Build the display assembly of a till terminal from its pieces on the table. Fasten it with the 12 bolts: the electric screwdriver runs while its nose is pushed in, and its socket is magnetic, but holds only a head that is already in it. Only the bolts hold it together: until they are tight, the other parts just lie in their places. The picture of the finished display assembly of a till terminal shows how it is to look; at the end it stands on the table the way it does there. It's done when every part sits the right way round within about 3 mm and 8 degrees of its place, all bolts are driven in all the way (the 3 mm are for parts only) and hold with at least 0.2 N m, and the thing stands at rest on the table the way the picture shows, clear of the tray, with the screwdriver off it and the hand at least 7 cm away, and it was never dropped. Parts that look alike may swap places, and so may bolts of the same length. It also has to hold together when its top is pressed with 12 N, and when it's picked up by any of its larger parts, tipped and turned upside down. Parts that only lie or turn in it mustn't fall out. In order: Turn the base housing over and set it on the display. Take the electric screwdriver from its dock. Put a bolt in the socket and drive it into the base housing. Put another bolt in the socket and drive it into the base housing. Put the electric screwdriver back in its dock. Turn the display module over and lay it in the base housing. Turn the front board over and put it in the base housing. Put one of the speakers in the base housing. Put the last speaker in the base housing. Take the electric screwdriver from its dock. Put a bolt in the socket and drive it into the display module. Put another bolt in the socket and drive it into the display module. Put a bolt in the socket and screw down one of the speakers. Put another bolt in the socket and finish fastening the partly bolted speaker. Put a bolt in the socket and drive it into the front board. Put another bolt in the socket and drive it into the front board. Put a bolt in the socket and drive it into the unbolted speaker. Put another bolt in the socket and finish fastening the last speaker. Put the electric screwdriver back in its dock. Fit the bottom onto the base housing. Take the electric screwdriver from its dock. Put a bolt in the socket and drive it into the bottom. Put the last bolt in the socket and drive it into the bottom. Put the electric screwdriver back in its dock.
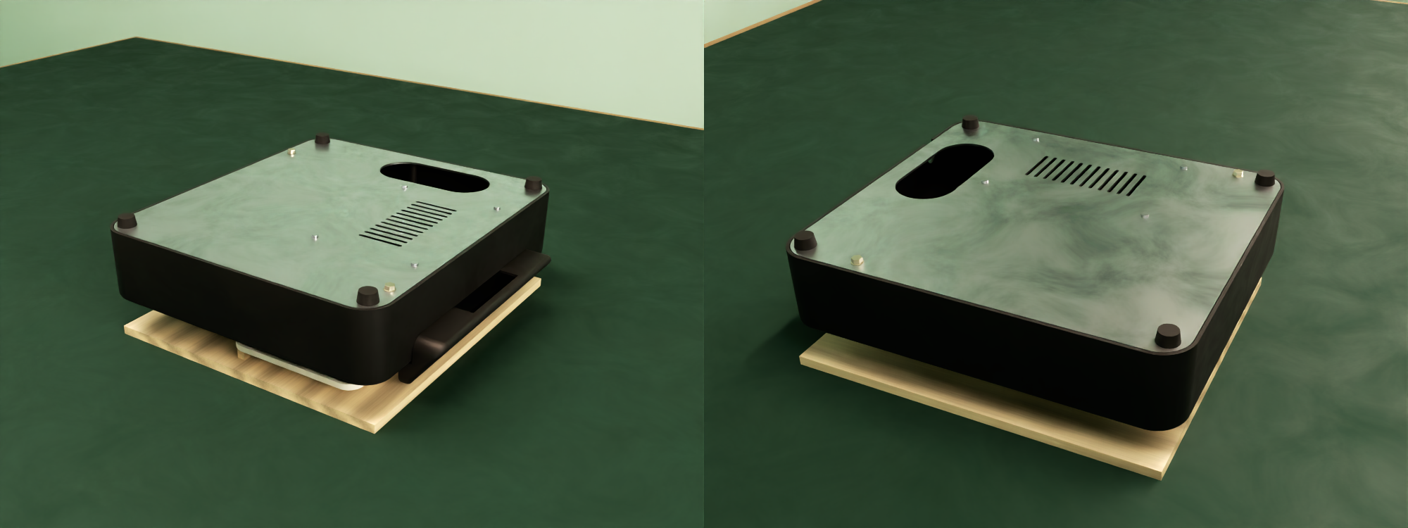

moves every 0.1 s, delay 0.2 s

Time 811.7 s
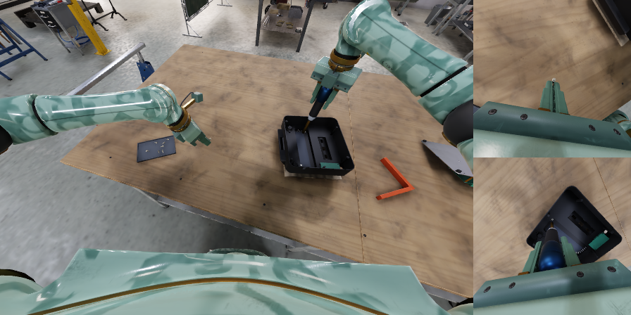C558 R571591359500600501575501434035e601546293 L479612336543589517554490416002e392550294 E503558

L558491499513502482500
L556490500513501482500
L555491500513501482500
L556492500514500482500
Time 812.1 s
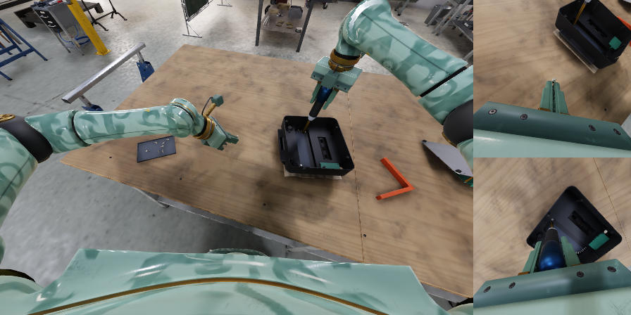C558 R571591359500600501575501434035e601546293 L503609336564571529549492413002e400560296 E503558

L556492499514500483500
L554493499513500483500
L550497501512500485500
L545503502510500488500
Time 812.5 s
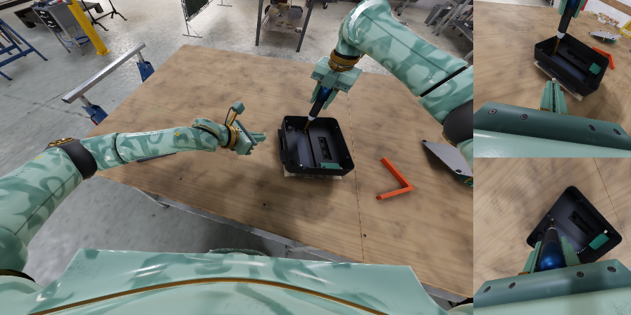C558 R571591359500600501575501434035e601546293 L527605336579547539546496411002e414577295 E503558

L534511503506500492500
L522517503503500496500
L511515503
L504510501
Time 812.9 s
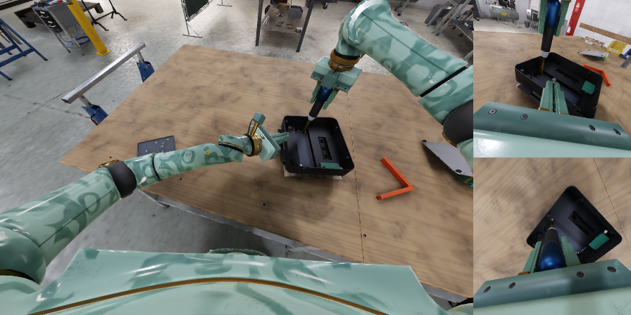C558 R571591359499600501575501434035e601546293 L545606337586527543545500411002e429590289 E503558

L501505500
hold
hold
hold
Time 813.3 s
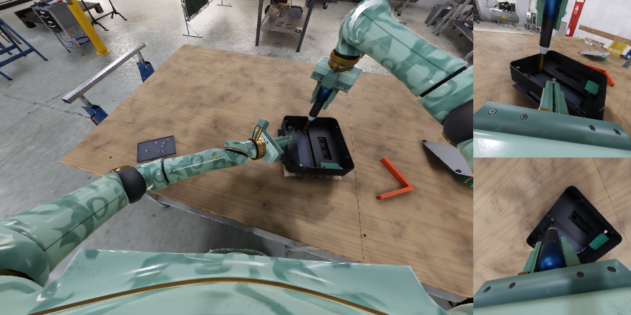C558 R571591359500600501575501434035e601546293 L548610337586525544545501411002e433592288 E503558

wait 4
L500501500
L500503500
L500506500
L501506500
hold
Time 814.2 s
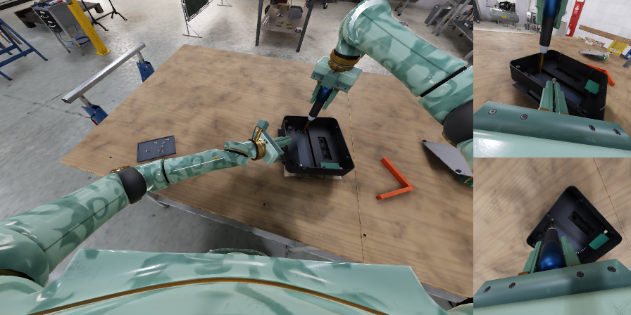C558 R571591359500600501575501434035e601546293 L548611337586525544545501411002e433592288 E503558

R501506500
L500505501
L500504501
hold
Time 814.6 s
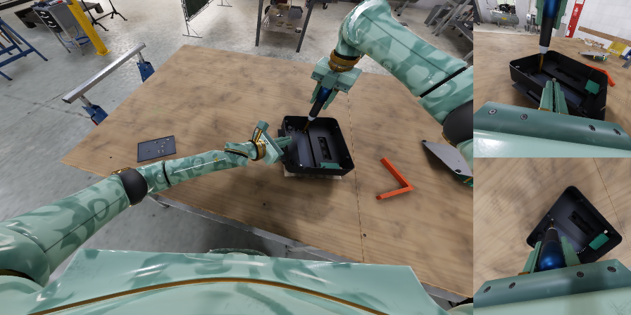C558 R571591359500600501575501434035e601546294 L549611337587524544545501411002e434593287 E503558

hold
hold
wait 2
Le498493507
hold
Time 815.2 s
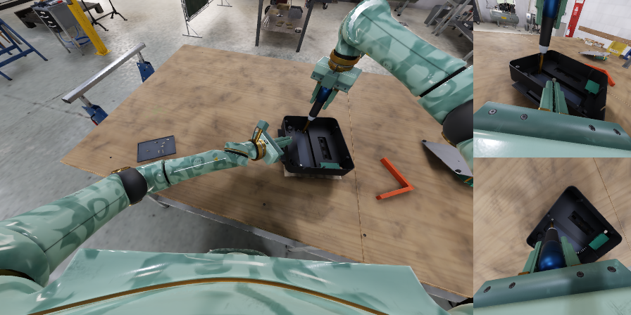C558 R571591359500600501575501434035e601546294 L548611337587524544545501411002e433593287 E503558

hold
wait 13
R501505500
R501503500
R501500500
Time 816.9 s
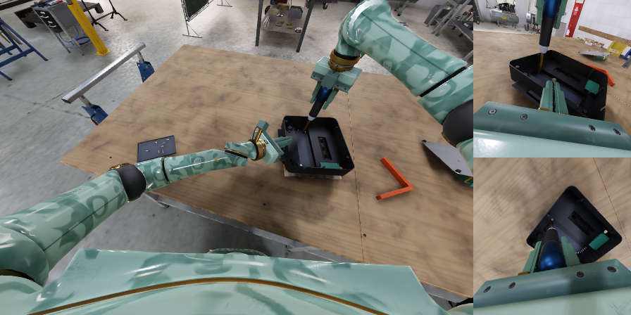C558 R571591359500600501575501434035e601546294 L548611337587524544545501411002e433591289 E503558

R500496499
R500491499
R500481499 L499503500
R500470500 L498502499
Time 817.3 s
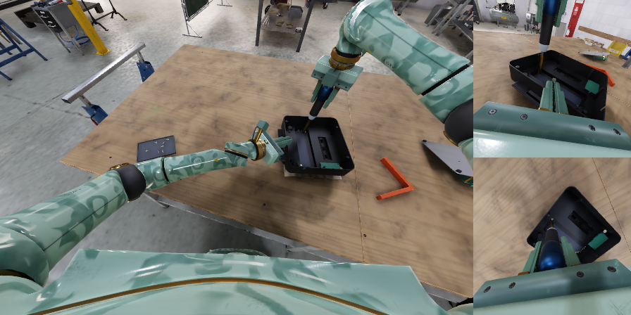C558 R570590358500600501575501434035e601545293 L548611337587524544545501411002e433591289 E503558

R497465498 L494496497
R492463494 L490490495
R484466486 L484485492499499502500
R476473480 L479487489498498505500
